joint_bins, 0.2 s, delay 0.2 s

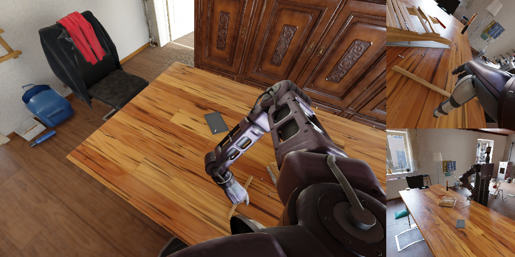R joints 74 42 -140 111 -98 67 53, 221 -256 85, 2 -11 -99, -93 -37 2, 61, tips 13 -11 103, 13 89 104, 5 37 63, -8 34 55, -18 32 50. Torso joints 799. Base. Head -24 53. Camera 118 -33 752, 55 -24 -80, -41 -91 0

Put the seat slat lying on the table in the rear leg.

128 130 128 128 125 133 127 192 128 128 128 128 128 128 128 128 128 128 128 128 128 128 128 127 128 128 128 128 128
